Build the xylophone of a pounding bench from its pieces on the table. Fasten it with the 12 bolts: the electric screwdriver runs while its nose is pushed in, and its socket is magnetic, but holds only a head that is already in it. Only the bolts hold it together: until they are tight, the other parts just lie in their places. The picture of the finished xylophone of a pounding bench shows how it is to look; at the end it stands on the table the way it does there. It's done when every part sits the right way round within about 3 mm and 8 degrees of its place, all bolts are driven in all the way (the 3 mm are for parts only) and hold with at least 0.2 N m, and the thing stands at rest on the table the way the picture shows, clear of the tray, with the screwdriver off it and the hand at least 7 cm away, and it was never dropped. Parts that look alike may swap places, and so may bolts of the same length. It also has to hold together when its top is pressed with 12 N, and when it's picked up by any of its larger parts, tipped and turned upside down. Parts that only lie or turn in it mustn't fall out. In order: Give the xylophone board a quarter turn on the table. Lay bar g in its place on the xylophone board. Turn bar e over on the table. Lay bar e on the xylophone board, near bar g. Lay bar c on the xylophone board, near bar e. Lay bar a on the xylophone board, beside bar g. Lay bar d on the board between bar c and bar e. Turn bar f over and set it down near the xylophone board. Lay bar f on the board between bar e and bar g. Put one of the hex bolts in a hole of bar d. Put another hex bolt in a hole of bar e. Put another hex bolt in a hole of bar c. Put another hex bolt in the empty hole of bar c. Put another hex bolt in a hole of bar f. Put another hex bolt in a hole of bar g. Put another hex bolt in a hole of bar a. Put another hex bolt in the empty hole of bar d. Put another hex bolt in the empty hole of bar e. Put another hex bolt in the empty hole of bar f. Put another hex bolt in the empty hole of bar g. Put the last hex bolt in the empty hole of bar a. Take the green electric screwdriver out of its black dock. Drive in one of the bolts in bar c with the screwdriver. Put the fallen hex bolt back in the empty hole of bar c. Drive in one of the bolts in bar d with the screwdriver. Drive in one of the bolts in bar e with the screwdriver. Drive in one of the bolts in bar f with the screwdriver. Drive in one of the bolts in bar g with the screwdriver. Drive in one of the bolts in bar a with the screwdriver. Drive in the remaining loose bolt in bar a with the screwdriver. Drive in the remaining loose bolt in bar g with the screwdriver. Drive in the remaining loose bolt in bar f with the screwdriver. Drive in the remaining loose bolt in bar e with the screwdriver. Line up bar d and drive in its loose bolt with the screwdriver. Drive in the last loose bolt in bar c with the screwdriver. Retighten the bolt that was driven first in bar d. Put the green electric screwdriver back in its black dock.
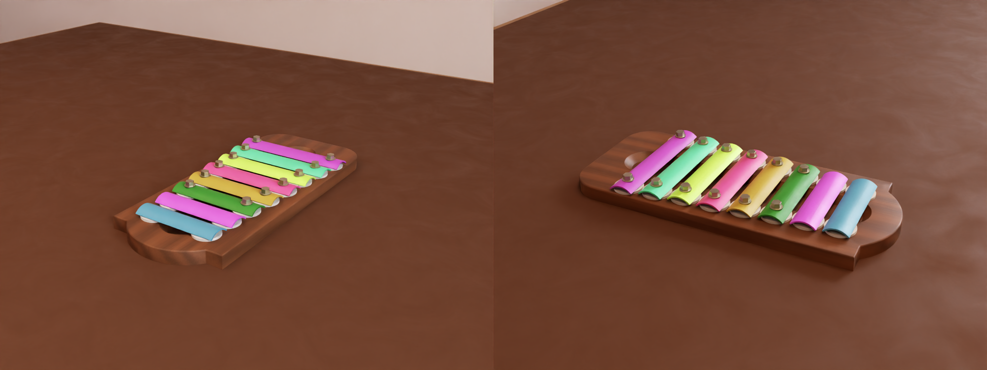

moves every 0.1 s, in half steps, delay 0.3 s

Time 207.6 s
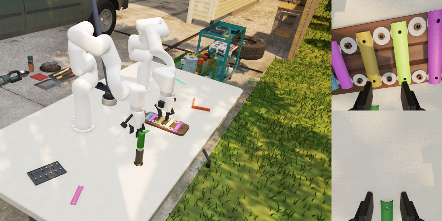C529 R486743605500600500422500562040e412610619 L522735642500600500582500443042e484621726

L475532481500502500494
L484532487
L496522493
hold
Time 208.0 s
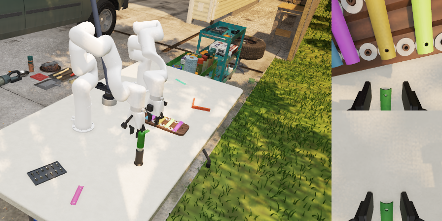C529 R486743605500600500422500563040e414610618 L509739633500600500578500438046e480625721

hold
L500500500
hold
hold
